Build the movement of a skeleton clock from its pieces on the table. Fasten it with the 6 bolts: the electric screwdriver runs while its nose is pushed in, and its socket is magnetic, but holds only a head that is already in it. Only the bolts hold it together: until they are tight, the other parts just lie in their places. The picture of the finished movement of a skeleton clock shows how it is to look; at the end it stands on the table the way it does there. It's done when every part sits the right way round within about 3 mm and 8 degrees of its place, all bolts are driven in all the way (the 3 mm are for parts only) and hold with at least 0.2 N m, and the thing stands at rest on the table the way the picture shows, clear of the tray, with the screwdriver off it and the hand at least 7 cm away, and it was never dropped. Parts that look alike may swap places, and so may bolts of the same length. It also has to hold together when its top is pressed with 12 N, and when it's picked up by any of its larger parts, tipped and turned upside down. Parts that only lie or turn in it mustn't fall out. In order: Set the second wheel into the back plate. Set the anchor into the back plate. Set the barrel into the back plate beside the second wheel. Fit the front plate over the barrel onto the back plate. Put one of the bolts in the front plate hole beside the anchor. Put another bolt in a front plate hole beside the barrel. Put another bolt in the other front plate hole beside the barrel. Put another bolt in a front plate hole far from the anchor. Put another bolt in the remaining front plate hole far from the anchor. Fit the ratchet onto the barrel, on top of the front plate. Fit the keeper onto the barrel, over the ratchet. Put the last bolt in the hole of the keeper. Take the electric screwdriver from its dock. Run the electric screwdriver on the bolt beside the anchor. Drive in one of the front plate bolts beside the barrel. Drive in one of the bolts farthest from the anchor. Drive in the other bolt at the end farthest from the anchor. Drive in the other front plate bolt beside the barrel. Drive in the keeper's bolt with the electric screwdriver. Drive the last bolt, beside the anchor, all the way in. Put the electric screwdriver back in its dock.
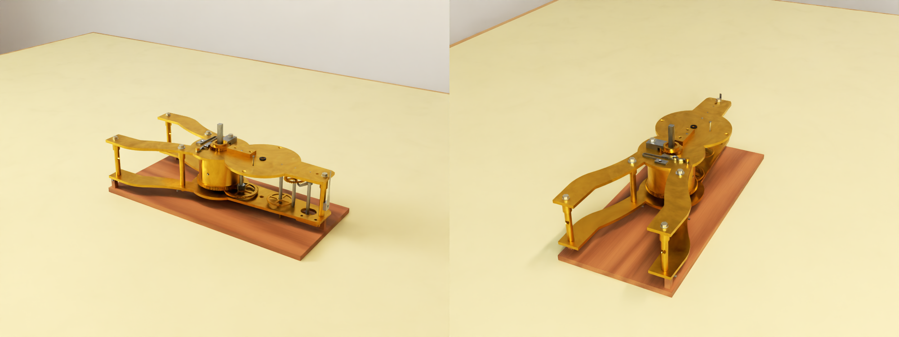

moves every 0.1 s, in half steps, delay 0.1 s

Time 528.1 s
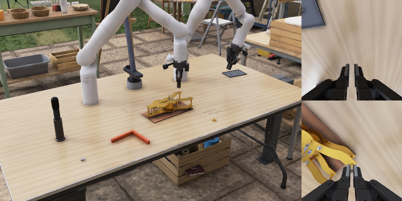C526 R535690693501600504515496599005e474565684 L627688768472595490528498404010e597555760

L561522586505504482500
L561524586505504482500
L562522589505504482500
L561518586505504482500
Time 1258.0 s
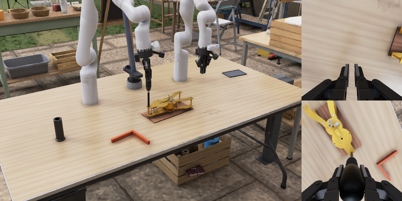C526 R498658647511599495504495400034e429543689 L575675719497600500427498432011e556541770

R498454499
R500444500
R494442499
R482444491
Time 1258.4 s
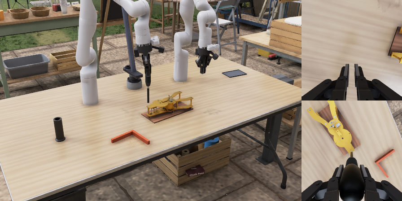C526 R498649647512599495503495400034e424542690 L575675719497600500427498432011e556541770

R463454481
R441464469
R421480461
R406490455
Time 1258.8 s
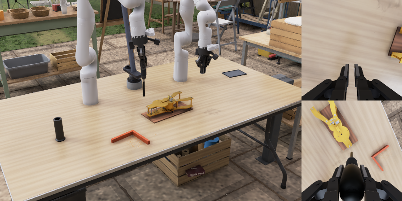C526 R490641643511599495504495400034e419541692 L575675719497600500427498432011e556541770

R397496455
R393496458502500501500
R398496458
R401496455
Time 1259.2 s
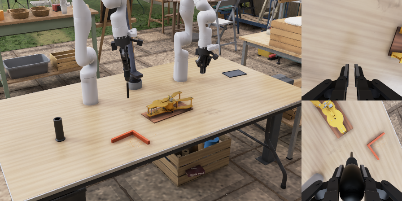C526 R466639633512599496504496400034e410541695 L575675719497600500427498432011e556541770

R402496454
R401498453
R401500453
R399500456
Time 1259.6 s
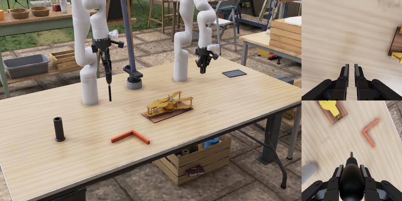C526 R445639623512599496504496400034e410541694 L575675719497600500427498432011e556541770

R399498456
R400498454
R403500456
R406498455500502500500
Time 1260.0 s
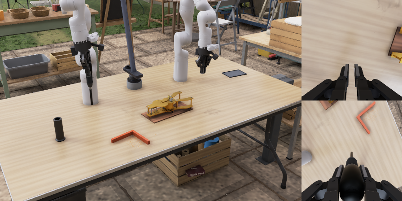C526 R424639613512599496504496400034e414541687 L575675719497600500427498432011e556541770

R404498454
R398498453
R402498458
R414496462e505518430
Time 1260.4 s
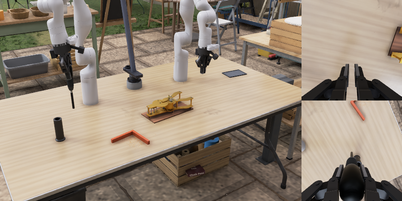C526 R405639605512599497503496400034e417543676 L575675719497600500427498432011e556541770

R437498469
R457498478
R479500489
R491500495
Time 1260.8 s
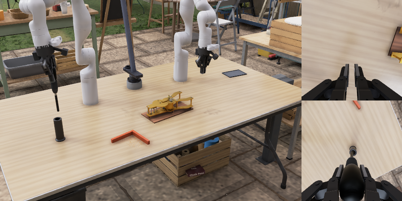C526 R391639598512599497503496400034e417547664 L575675719497600500427498432011e556541770

hold
hold
hold
hold
hold
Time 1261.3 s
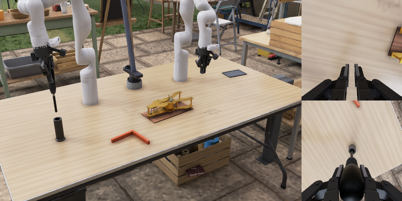C526 R390639598512599496503496400034e416547663 L575675719497600500427498432011e556541770

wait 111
R500502500
R501508498
R499518497
R497530496
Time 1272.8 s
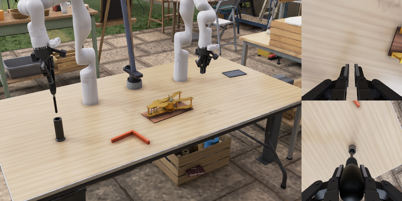C526 R390641597512599496503496400034e417547662 L575675719497600500427498432011e556541770

R498540499498500499500
R501548498
R499554497
R498558499
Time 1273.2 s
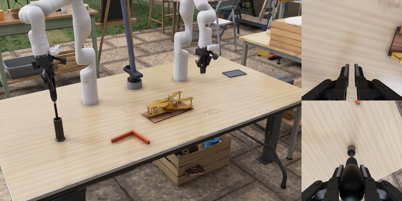C526 R390650597512599496503495400034e417548660 L575675719497600500427498432011e556541770

R499556502
R503554504
R503548504500500500500
R501540503
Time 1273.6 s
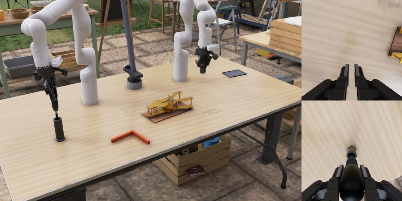C526 R390664597513599496503496400034e417550655 L575675719497600500427498432011e556541770

R497528501
R499518502
R498506499
R500502500
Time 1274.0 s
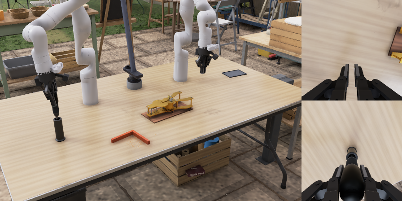C526 R390668598513599496503496400034e417551652 L575675719497600500427498432011e556541770

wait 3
R500498500
R500500500
R500502500
R500506500
R500510500
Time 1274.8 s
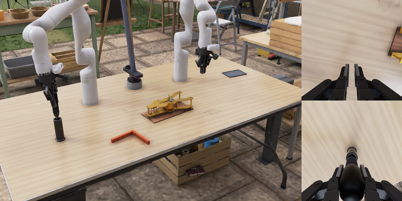C526 R390669597512599496503495400034e417551652 L575675719497600500427498432011e556541770

R499514502
R497516501
R499514502
R501510498
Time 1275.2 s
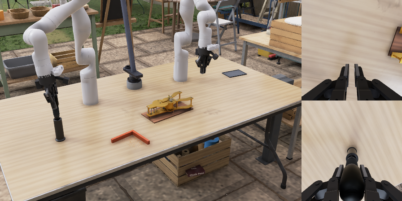C526 R389672598513599496503496400034e417552650 L575675719497600500427498432011e556541770

R501504498
hold
hold
hold
hold
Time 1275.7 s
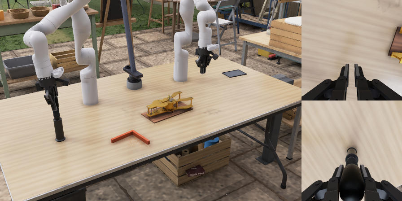C526 R390673597513599496503495400034e417553650 L575675719497600500427498432011e556541770

hold
hold
R500500500500500500519
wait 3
R502498501
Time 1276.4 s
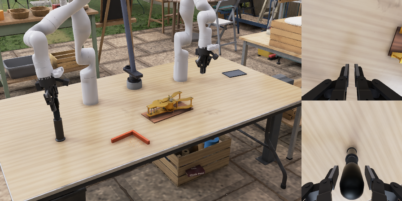C526 R390673597513599496503495400052e417553650 L575675719497600500427498432011e556541770

R502492501
R502482501
R500470500
R500458500
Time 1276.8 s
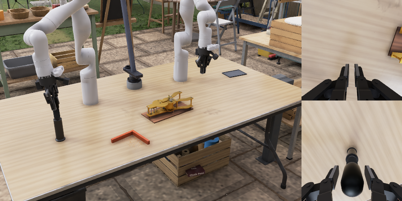C526 R390671597513599496503495400053e417552651 L575675719497600500427498432011e556541770

R500446500
R500442500
R501448503
R501458503
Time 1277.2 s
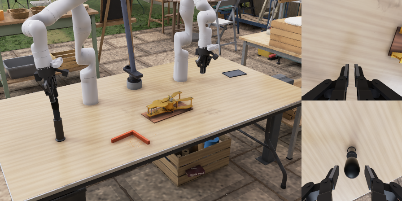C526 R390659598512599495503495400053e417549658 L575675719497600500427498432011e556541770

R500472500
R498484499
hold
hold
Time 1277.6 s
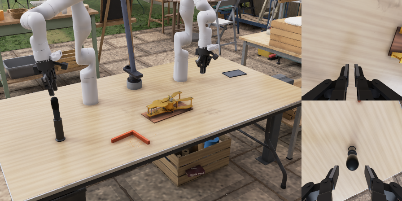C526 R390654598512599496503495400053e417548659 L575675719497600500427498432011e556541770

hold
hold
hold
hold
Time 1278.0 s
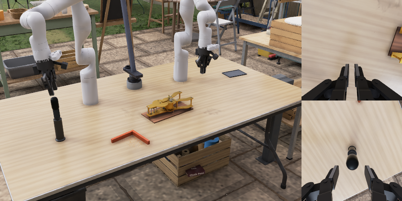C526 R390654598513599496503495400053e416548659 L575675719497600500427498432011e556541770

hold
hold
hold
hold
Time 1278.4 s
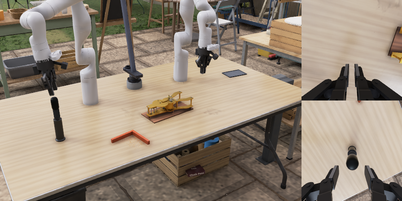C526 R390654598513599496503495400053e417548659 L575675719497600500427498432011e556541770

done
